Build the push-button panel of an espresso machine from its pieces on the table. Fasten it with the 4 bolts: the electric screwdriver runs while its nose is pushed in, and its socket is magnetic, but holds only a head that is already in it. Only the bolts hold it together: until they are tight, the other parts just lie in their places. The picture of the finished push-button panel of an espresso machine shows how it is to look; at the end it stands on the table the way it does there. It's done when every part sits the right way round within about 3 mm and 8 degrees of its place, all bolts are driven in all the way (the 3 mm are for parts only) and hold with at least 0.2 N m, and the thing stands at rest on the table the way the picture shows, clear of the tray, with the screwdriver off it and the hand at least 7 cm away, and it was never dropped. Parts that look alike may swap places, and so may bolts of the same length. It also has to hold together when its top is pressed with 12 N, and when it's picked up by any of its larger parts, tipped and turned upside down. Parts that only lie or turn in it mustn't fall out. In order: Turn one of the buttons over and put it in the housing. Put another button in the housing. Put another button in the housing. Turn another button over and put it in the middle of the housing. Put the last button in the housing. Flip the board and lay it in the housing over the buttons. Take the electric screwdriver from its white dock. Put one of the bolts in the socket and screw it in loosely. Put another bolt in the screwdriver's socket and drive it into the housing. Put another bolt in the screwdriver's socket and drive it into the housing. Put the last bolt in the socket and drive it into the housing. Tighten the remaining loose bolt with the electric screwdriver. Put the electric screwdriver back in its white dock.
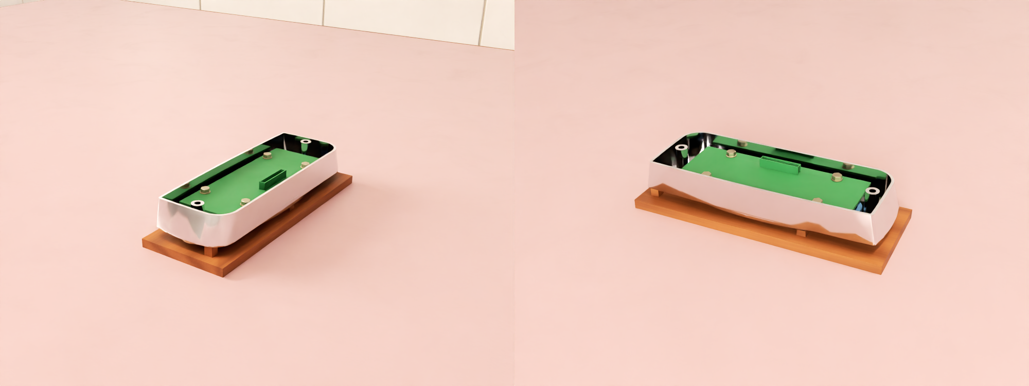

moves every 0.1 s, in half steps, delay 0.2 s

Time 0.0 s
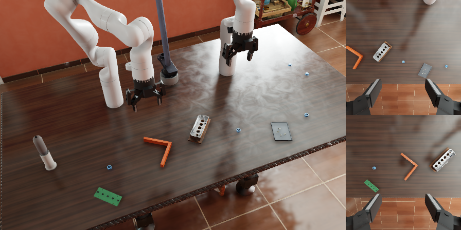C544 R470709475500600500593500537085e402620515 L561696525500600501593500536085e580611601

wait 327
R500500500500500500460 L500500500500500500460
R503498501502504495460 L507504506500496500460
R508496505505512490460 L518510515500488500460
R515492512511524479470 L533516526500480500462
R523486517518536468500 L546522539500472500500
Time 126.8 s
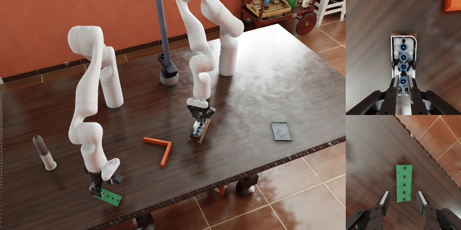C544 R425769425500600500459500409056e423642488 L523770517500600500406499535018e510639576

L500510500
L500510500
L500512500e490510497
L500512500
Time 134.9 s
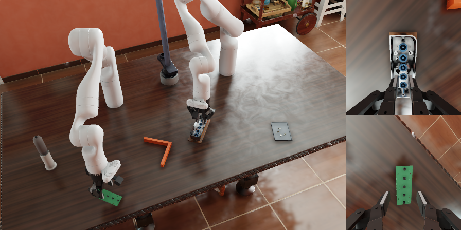C544 R425772425500600500459500409056e423643487 L523770517499600500407500536020e509639576

R501524497 L525428499484520533515e650418520
R502516499 L525436497483520534500e645436519
L521446499483516530500e622456519
R499502498 L517452500484516527500e603468520
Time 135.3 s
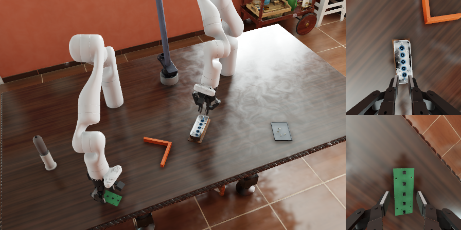C544 R425779424500600500458500409056e424647484 L526754517482598493412487545020e531623581

R500502500500500500491 L519452499484516527500e594476519
L520452501482514528500
L520452501481514528500e578486521
L519452499480514527500e576492517
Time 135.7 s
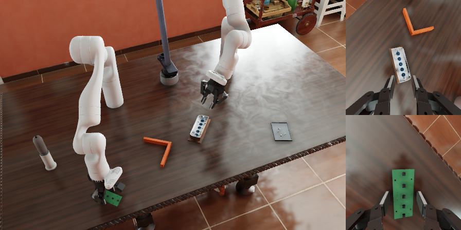C544 R425781424500600500458500409056e424648483 L530743517461591485422477558035e554615586

R500500500500500500488 L519452499482514526500e571496513
L519450499480514527500
L520450501478512527500e565502508
L520448501476512528500e570506506
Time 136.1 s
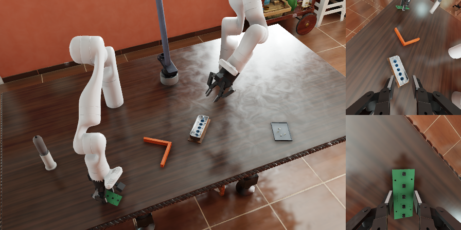C544 R425780424500600500458500409040e424648483 L534733517443579477433472569035e569613590

R498502501500500500494 L522446503475512530500e573510503
L526440501472514534500e581516500
L530434500468514535500e591522499
L531428497462512537500e603530503
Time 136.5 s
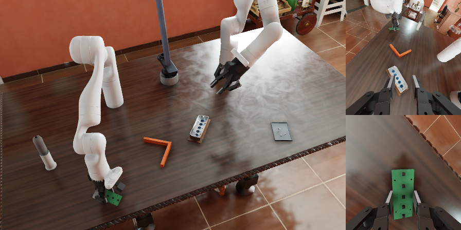C544 R425780424500600500458500409039e424648483 L538721517427562470445474579035e583614593

L533422498457510541500e621542505
L535418498456510542500e620550503
L535418498457508539500
L528432500466504534500
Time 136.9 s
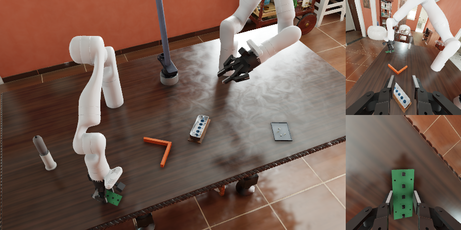C544 R425780424500600500458500409039e424648483 L545706517412533465458485589035e603619594

L520456501477502523500
L509476501487502516500
hold
L502498499
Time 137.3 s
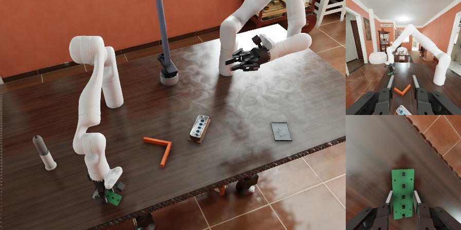C544 R425780424500600500458500409039e424648483 L551691517407504463462499593035e617626594

hold
hold
hold
hold
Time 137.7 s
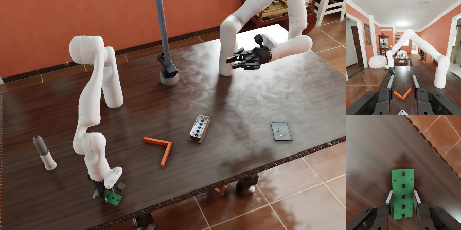C544 R425780424500600500458500409039e424648483 L551690517407500463463500593035e619627594

hold
L500500500500500500507
R497490499 L496500499494500496500
R499474498 L489498498486498492500
R510450503501500497500 L477494496473496484500
R517434513502500493500 L468494495461494474500e488482530
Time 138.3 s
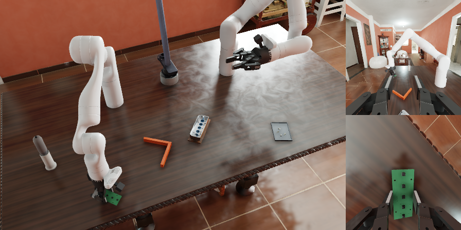C544 R425780425500600501458501409039e424648483 L551690517407500463463504593042e619627594

R532434529505498485500 L460492495454494468500e499484545
R548438544511498477500 L462492495454492468500e508490550
R549452546511500477500 L468492495463494473500e508492540
R533468531506500483500 L480496499476496481500e505496526
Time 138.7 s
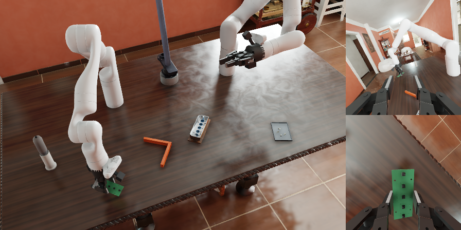C544 R430766428507600503459506409039e421641489 L544689516409505459463537586042e618624599

R522480520506500487500 L489498498485498488500e516504520
R520484518507500489500 L490498497488498491500e535518521
R520484518505500492500 L489500498490500491500e563538526
R519484517503500490500 L489498500488500491500e582554532
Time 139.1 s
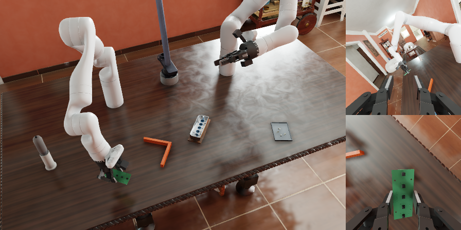C544 R437760435519598508460515410039e416636493 L539688515411509455467555577042e620624605

R521484518503500490500 L493496498486498492500e579558529
R523478522504500488500 L493496498486498492500e566554523
R542462538510500479500 L489496500488498490500e561558516
R560446555512500470500 L489496500487498488500e555556510
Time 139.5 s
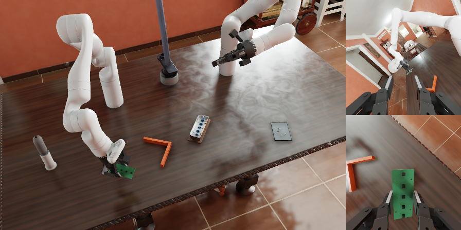C544 R441756439526596510461520410039e414634495 L537688515412510454470564571042e635634610

R572436563513500465500 L493496498491498493500
R573436565515500465500
R575438566515498465500
R576436564515498465500
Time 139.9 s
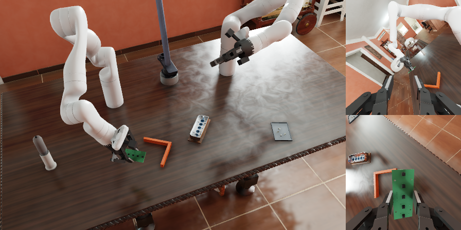C544 R455745450545588517467535412039e409630500 L535687515413512452474571565042e645644612

R577436566515500465500
R576434568515500465500 L500500500
R576436568516500462500
R573434565514500463500
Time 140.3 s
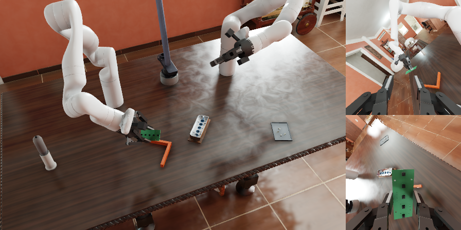C544 R471732464565572526478550416039e404627504 L535687515413512452474571565042e645644612

R570434564514500463500
R570432564515500465500e491498505
R570434564515500465500
R571434566514500463500
